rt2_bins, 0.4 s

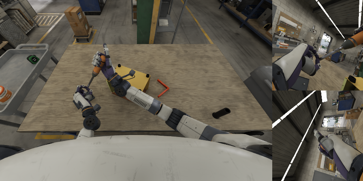R 498 207 429, -8 68 73, 99 15 -3, 0, tips 67 94 79, 21 37 73, 5 32 67, -11 29 65, -28 41 73. L 452 296 223, 96 -2 -27, -17 -83 -54, 0, tips 18 -42 105, 21 -53 108, 7 -45 63, -10 -43 56, -22 -42 51. Base. Head 0 58. Camera 120 0 717, 53 0 -85, 0 -100 0

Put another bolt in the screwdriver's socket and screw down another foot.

0 128 128 128 128 128 128 255 128 128 128 128 128 128 128 128 128 128 128 128 128 128 128 128 128 129 128 128 123 255 128 130 130 128 127 129 128 128 128 128 128 128 128 128 128 128 128 128 128 128
